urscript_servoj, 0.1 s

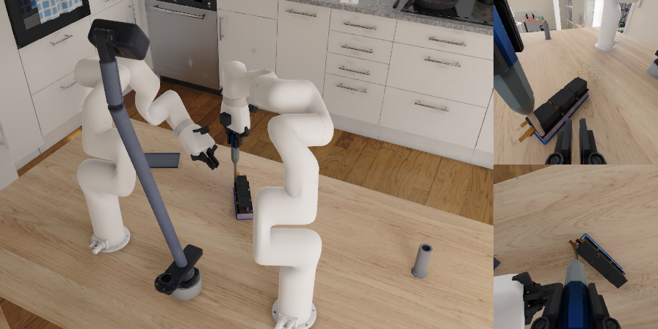R joints 26 25 24 86 -10 71 65, 481 85 224, -1 1 -100, -26 -97 -1, 29. L joints -8 18 6 127 56 80 -146, 434 153 133, -31 -84 -44, -94 34 0, 8. Camera -847 -647 1240, 71 37 -60, 46 -89 0
servoj([0.4482, 0.4444, 0.4150, 1.5020, -0.1735, 1.2309, 1.1424]) # right
rq_move(173) # right
servoj([-0.1481, 0.3086, 0.1050, 2.2110, 0.9711, 1.3950, -2.5510]) # left
rq_move(232) # left

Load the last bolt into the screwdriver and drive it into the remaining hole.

servoj([0.4498, 0.4451, 0.4129, 1.5142, -0.1786, 1.2221, 1.1463]) # right
rq_move(255) # right
rq_move(229) # left
